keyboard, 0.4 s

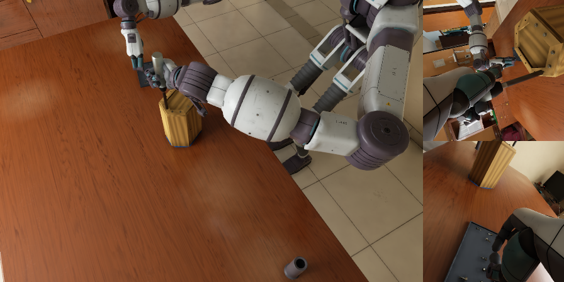R -311 970 1040, 0 100 -2, 12 -2 -99, 0, tips 24 46 133, 27 71 135, 9 54 93. L -213 687 663, -91 42 1, -6 -10 -99, 0, tips 84 -118 98, 31 -43 87, 7 -40 73. Base. Camera 1008, 0 83 55, 100 -1 0

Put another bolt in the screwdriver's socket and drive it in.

-
